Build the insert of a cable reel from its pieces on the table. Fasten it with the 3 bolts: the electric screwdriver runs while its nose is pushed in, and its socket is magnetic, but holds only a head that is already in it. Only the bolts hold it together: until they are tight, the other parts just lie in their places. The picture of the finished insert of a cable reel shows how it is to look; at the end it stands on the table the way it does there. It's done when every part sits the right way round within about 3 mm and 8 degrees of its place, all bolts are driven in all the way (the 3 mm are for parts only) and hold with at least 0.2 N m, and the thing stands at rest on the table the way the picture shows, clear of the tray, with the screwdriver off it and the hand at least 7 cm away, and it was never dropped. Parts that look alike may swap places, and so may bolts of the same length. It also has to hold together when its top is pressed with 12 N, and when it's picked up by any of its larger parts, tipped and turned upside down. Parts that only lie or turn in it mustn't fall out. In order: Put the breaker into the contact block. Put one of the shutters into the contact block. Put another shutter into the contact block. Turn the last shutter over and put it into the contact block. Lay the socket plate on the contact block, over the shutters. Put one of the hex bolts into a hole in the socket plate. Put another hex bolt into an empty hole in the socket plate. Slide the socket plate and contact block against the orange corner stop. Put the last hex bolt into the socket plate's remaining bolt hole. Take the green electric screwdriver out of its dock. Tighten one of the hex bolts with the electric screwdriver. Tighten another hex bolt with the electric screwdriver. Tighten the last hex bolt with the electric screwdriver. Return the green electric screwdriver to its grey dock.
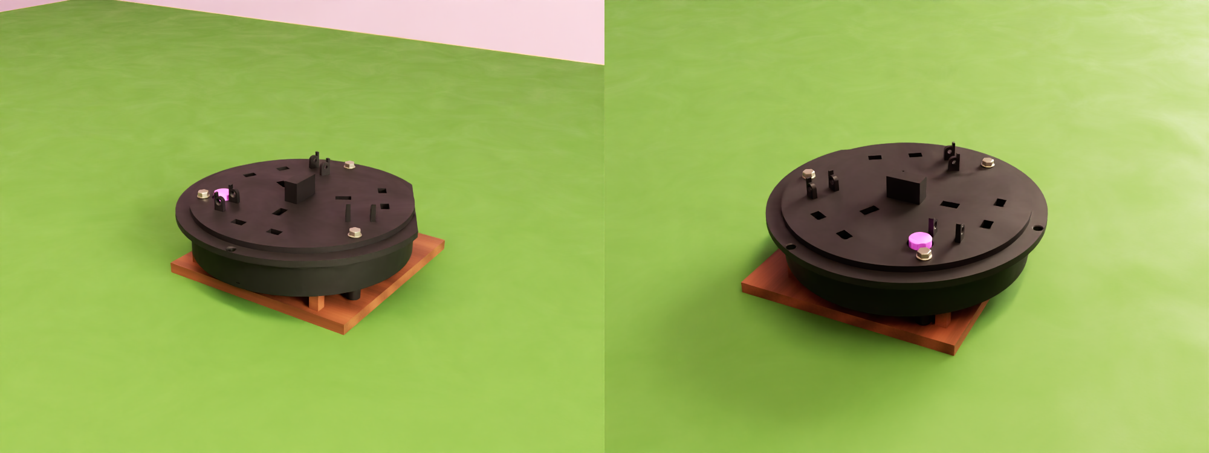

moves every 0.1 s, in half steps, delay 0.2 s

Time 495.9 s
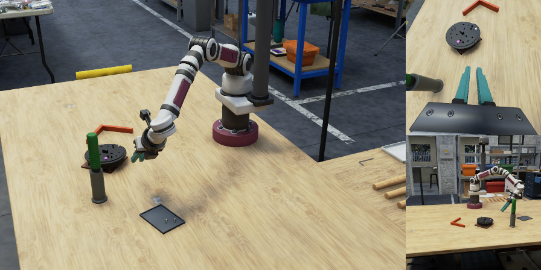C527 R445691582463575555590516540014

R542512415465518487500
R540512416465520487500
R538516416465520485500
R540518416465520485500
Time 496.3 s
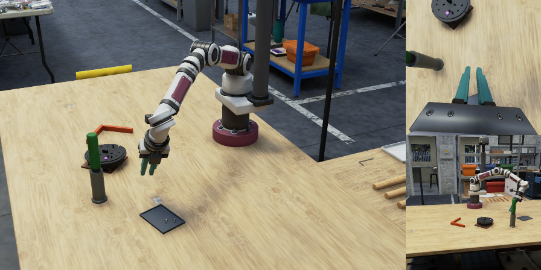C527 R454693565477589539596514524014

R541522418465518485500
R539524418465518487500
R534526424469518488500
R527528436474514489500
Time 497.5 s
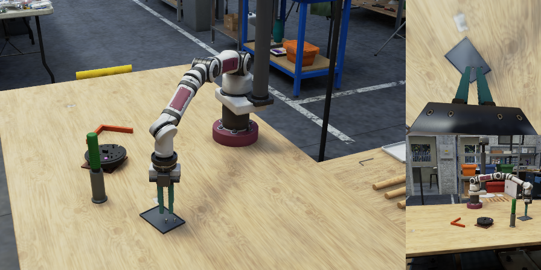C527 R470704533499600499600500495014

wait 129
R500502500500500500497
R500508500500500500507
R500514500
R500520500
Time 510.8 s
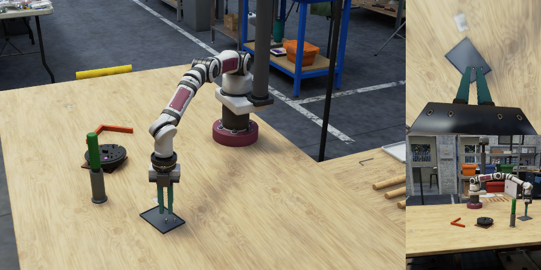C527 R469704533500600499600500495011

R498524501
R498524501
R500520500
R502512499
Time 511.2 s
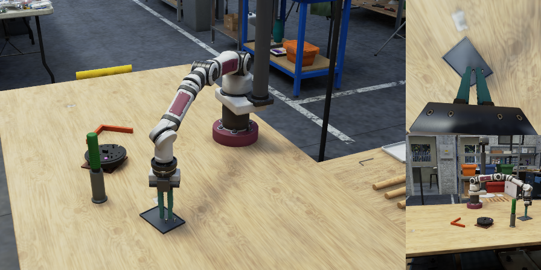C527 R469708533500600499600500495011

R501504498500498500500
hold
hold
R500502500
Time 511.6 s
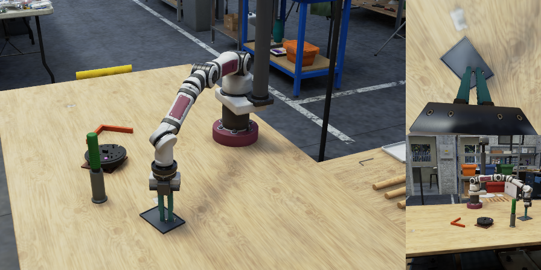C527 R469710533500600499600500496011

R500502500500500500489
hold
hold
hold
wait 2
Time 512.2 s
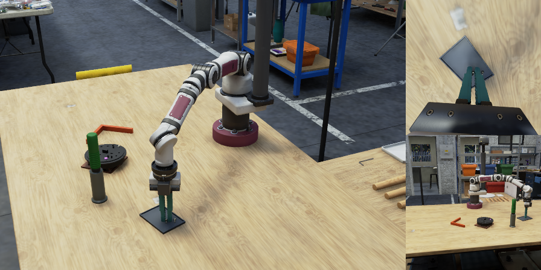C527 R470710533500600499600500496006

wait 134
R500496500
R498488501
R499472502500502500500
R497460505499504498500
R496456514501508496500
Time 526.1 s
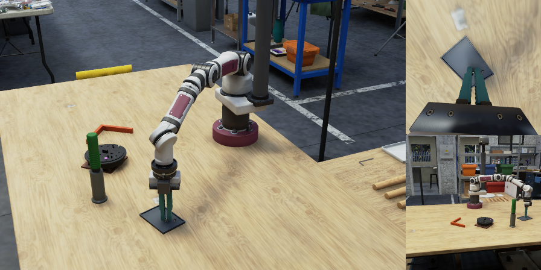C527 R469709533500600499600500496006

R495458524502514491500
R492468538500522485500
R489478547501528481500
R484486553501530481500
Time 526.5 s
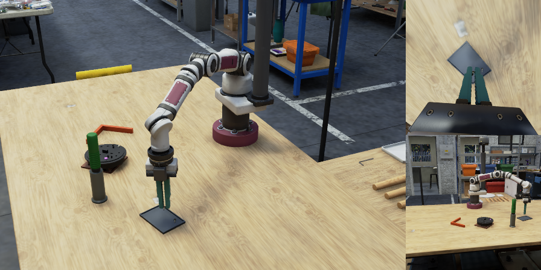C527 R468700536504600499599496488006

R483490555502532479500
R482492553502532479500
R483494549502532479500
R483494549500534479500
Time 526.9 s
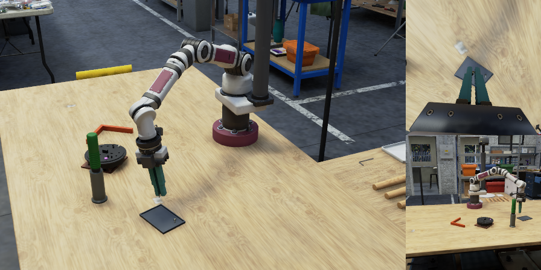C527 R465697547518598496592482466006

R482494547500534479500
R484496546502532479500
R482494547502532479500
R482494545500532479500
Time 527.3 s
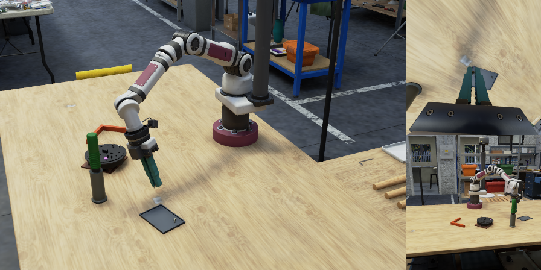C527 R461696557530595490578469446006

R481494541500532479500
R478496540502532479500
R478496538503532480500
R477496536501534481500
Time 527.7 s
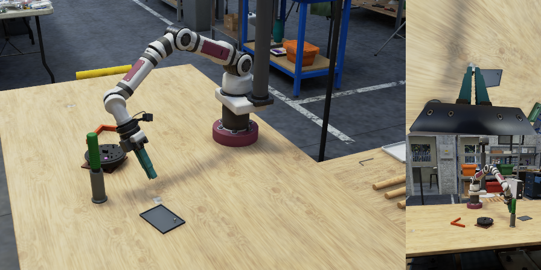C527 R457695566541589482558459429006

R477494536500534479500
R475494534500532479500
R475494534500532479500
R473496535500532479500
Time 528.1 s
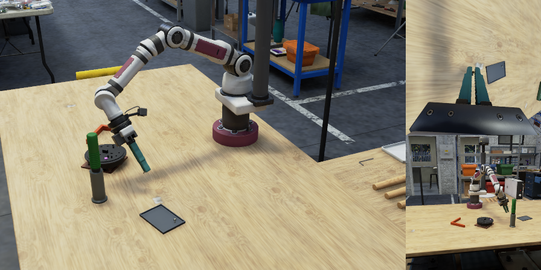C527 R452694574548583471532453418006

R473496535500532479500
R473496535500532479500
R473494535501534481500
R472496533501534481500
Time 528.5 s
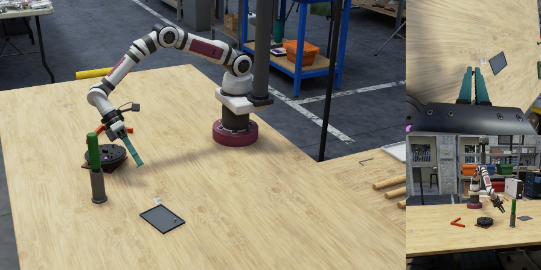C527 R447693581552575459505450414006

R471498531500532479500
R472498533500532479500
R470496534500532479500
R468494532500532479500
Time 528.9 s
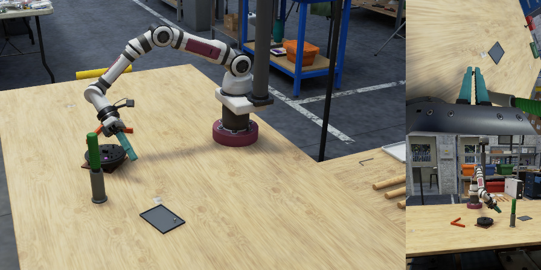C527 R441692588551568447477451416006

R467496528500534479500
R465498529501534481500
R463498529501532481500
R463496529500532479500
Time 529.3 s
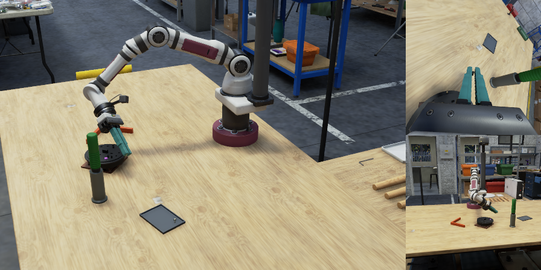C527 R435691595547560435451457425006

R463496529500534479500
R461498532501534481500
R459498531501534481500
R456498529501534481500
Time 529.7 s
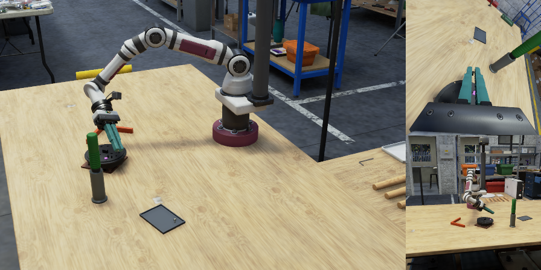C527 R428691600540555426431465437006

R456498529500534479500
R455500532498534480500
R455500532499534482500
R453502532501534481500
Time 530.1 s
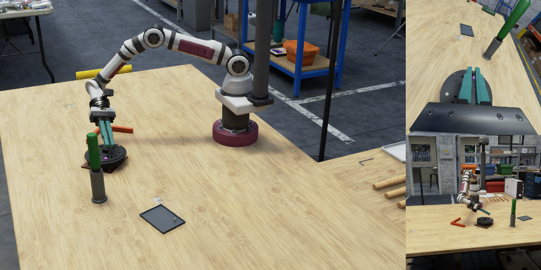C527 R418690607527550417412478458006

R449502531501532481500
R449506531501532481500
R454512528499530484500
R463518523501524487500
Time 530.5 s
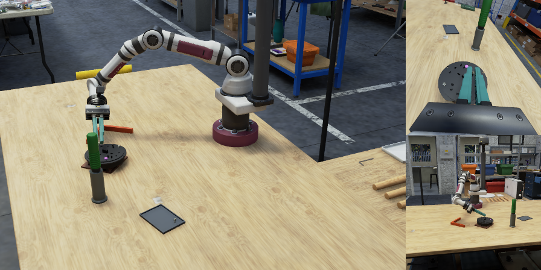C527 R409691613515547413403490477006

R473520516502518491500
R484520509500510494500
R492516502499504498500
R498512501
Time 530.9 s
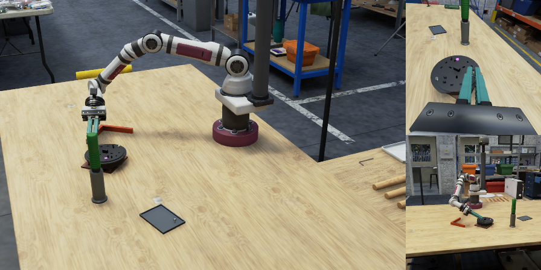C527 R401694618504546411400501496006

hold
hold
hold
hold
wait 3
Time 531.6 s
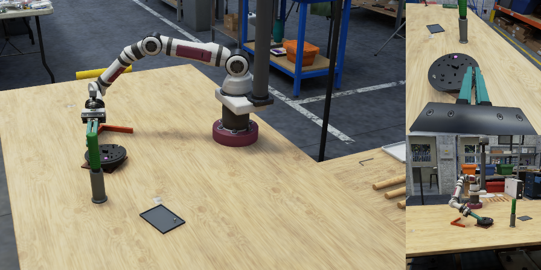C527 R401696618504546411400501496006

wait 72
R499502496
R498506494
R498506494
R499506496498502501500
R499506498
hold
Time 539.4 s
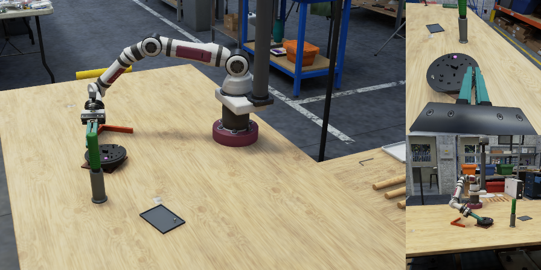C527 R400697618504546411400501496006

R499504498
R499502498498500501500
R499500498494500500500
R500500500489500499500
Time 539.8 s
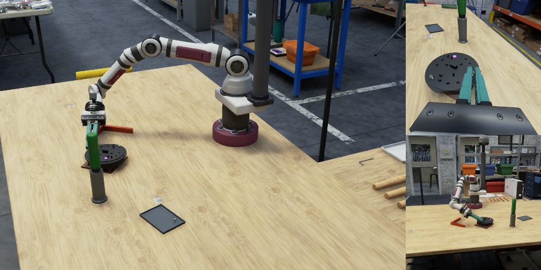C527 R400698617503545411400501497006

R500500500487500499500
R501500502487500499500
R501500502487500499500
R501500502487500499500
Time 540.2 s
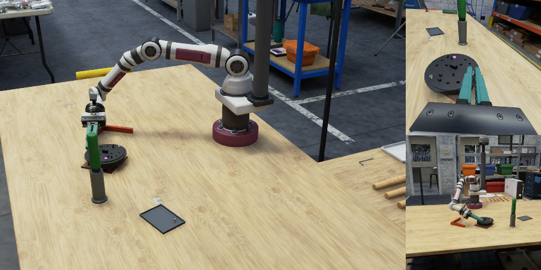C527 R400698617503539408400501497006

R501500502487500499500
R501502502487500499500
R500502500489500499500
R500502500494500500500
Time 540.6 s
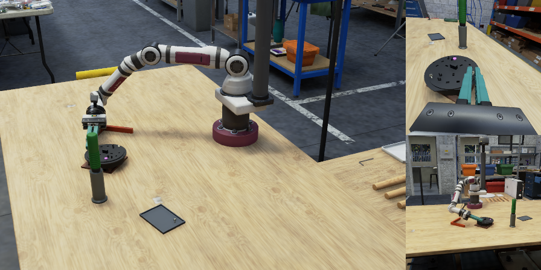C527 R400698618503531405400501497006

hold
hold
hold
hold
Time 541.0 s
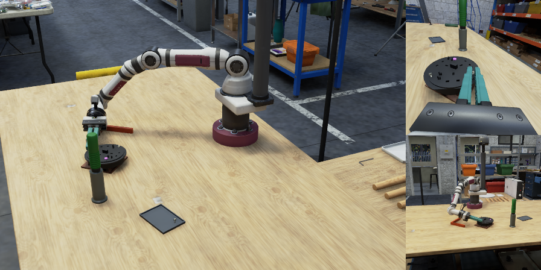C527 R400699618503526404400501497006

hold
hold
hold
hold
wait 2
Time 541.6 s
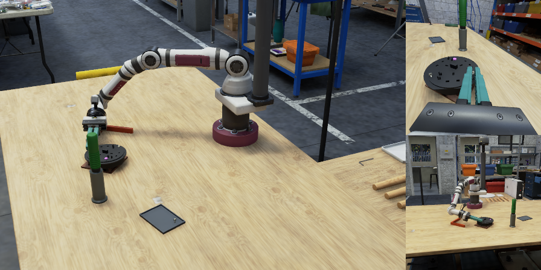C527 R400699618504526404400501497006

hold
hold
hold
hold
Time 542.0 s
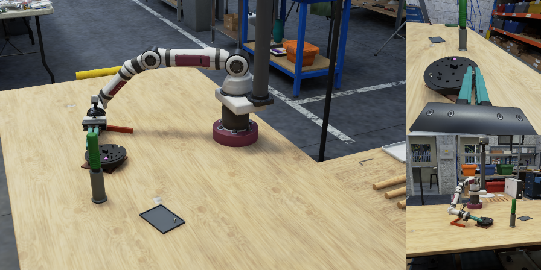C527 R400699618504526404400501497006

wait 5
R502500499500500500514
R502500499500500500506
R500500500
hold
hold
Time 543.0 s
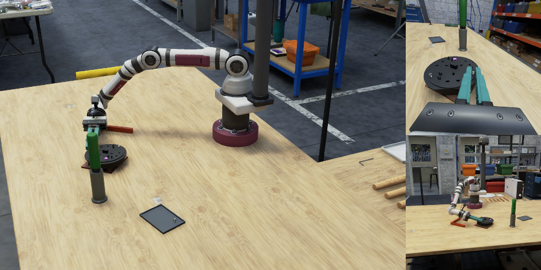C527 R400699618503526404400501497013

R501496502
R499492504
R498482509
R501474510
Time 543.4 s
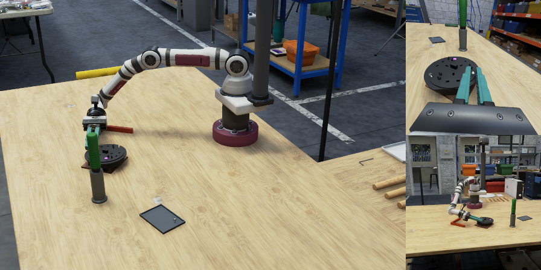C527 R400698618503526404400501497012

R500474508
R499480504
R501488502
hold
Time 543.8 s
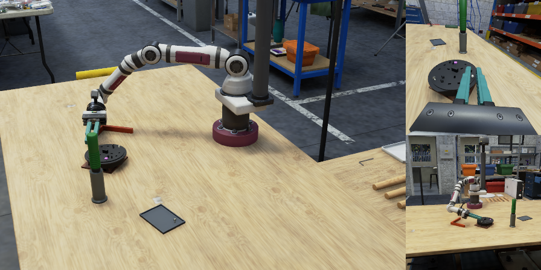C527 R400694619503526404400501497012

hold
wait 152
R500500500500500500518
R500498500502500499500
R502496499506502498500
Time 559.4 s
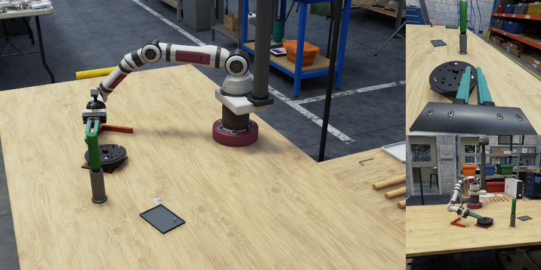C527 R400692620504526404400501497012

R503492497514504498500
R505490496522504496500
R509488493527506494500
R512486490534508494500
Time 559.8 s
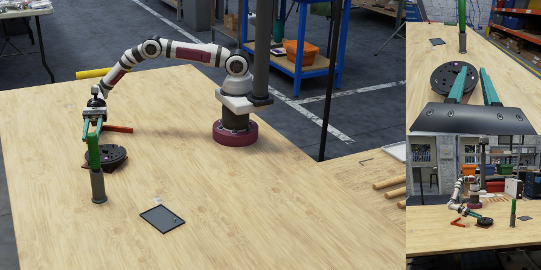C527 R401691619502533405400502499030

R514488490536508494500
R512492492538508493500
R512494492538508493500
R512496492538508493500
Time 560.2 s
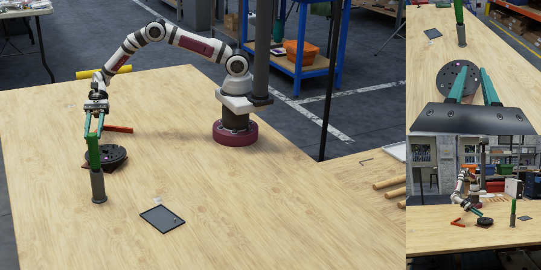C527 R403689618498553415400506506030

R513500494536508494500
R513502496536508494500
R513502494538508493500
R513502494538510495500
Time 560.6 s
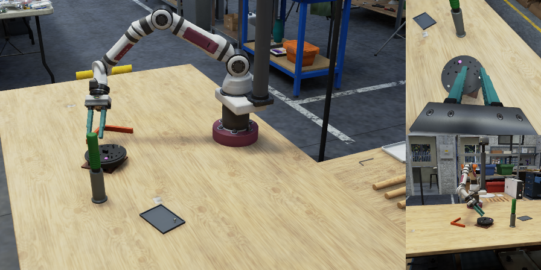C527 R406688617496574433401507514030

R513504496538510495500
R514504498536508494500
R514508498536508494500
R513510496538510493500
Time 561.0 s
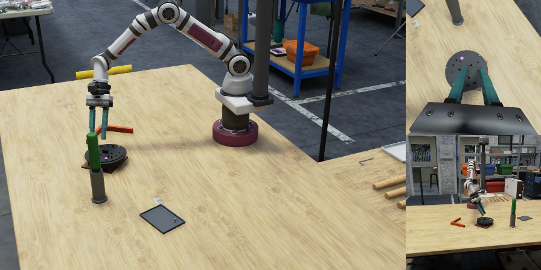C527 R408689615495589455403506522030

R513512496538510493500
R513514496536510494500
R512516497532508495500
R510514497528508496500
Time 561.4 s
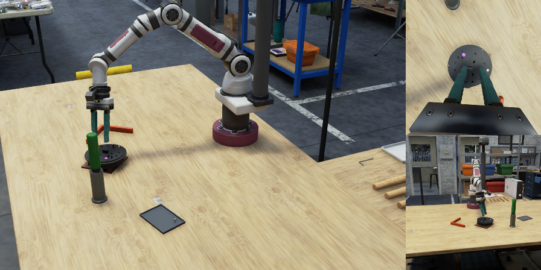C527 R411690615497598479405503530030

R508512498522506498500
R506508498516504497500
hold
hold
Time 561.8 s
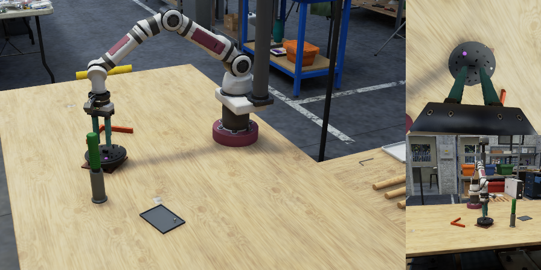C527 R413693614498600498406499535030

R500500500
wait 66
R500502500
R502508501
R502514501
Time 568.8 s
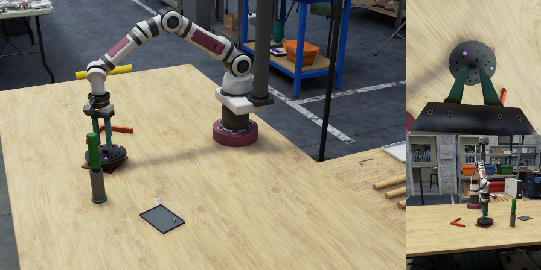C527 R413693614499600500406499535030

R502522501502500499500
R503524503
R503524503
R501520502500498500500
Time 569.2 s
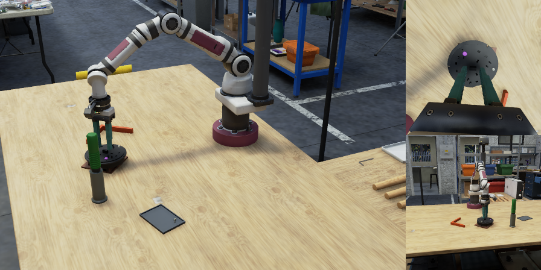C527 R413696614499600500406499535030

R500512500
hold
R499502498
R499502498500500500470
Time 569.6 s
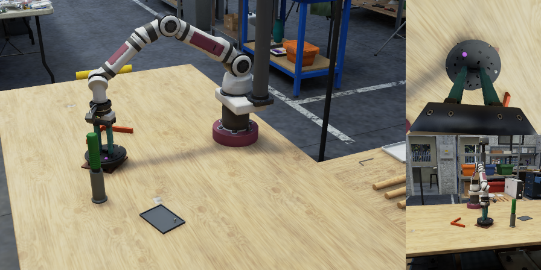C527 R414700614499600500406499534030

R500500500
hold
hold
hold
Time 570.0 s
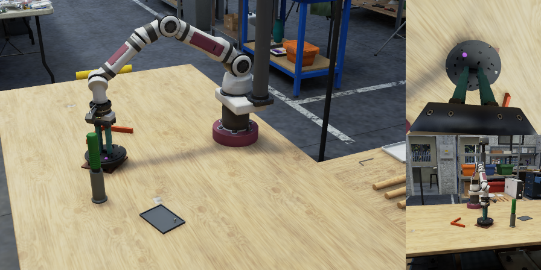C527 R414700614499600500406499534018

hold
hold
hold
hold
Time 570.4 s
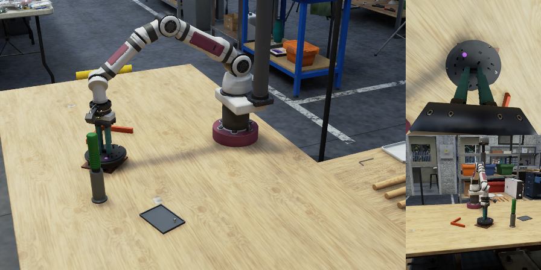C527 R414700614499600500406499534017

hold
hold
R501500504
R500500508
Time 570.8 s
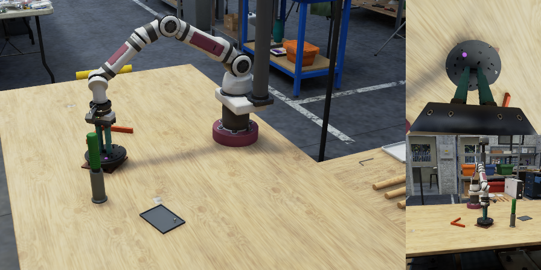C527 R414700614499600500406499534017

R499500519
R501500531
R503500545500502500500
R503498553
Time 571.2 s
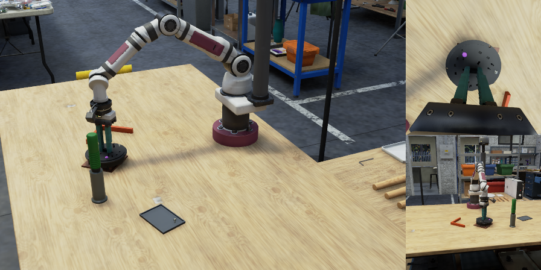C527 R414700617499600500406499534017

R503498560502502499500
R502500564502502499500
R501500568
R503500570502502499500
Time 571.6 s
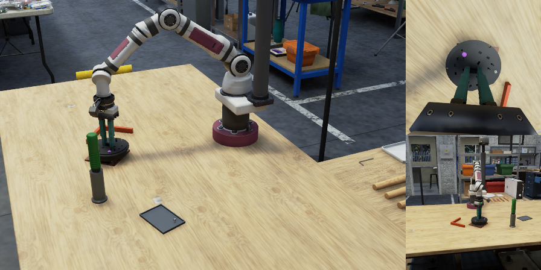C527 R414700628499600500406499535017

R502500566
R503500562502502499500
R503500553
R503500545
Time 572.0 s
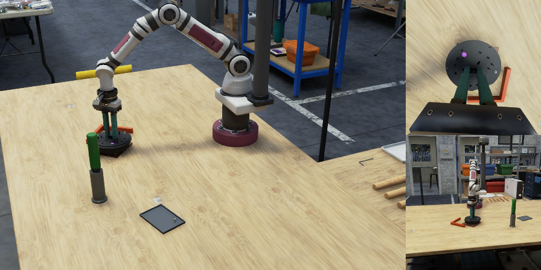C527 R414700642499600500407499536017

R501498533
R502498522500502500500
R501500510
R501500504
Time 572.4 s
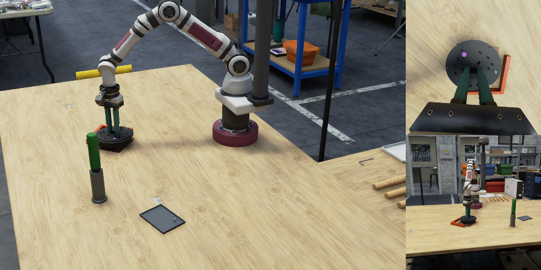C527 R415700650499600500407499537017

hold
hold
hold
hold
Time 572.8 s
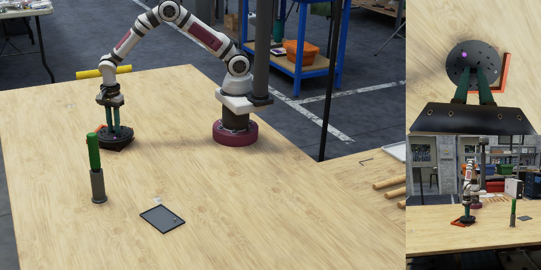C527 R415700651499600500407499538017

hold
hold
hold
hold
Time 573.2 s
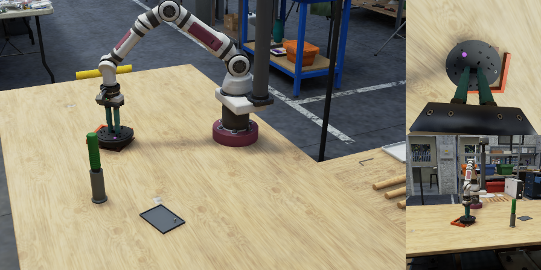C527 R415700651499600500407499538017

hold
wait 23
R499500502
R498502507
R495502512
